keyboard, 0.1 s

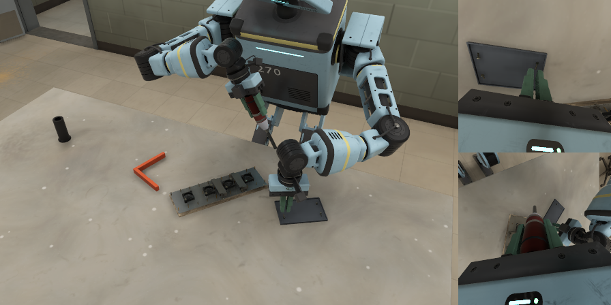R 87 680 1020, 44 87 -21, 72 -48 -50, 36. L 168 883 801, 0 100 1, -100 0 -2, 6. Base. Camera 921, 0 64 77, 100 0 0

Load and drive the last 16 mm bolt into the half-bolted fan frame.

R> d1 r1 w1 x10 L> f1 z2
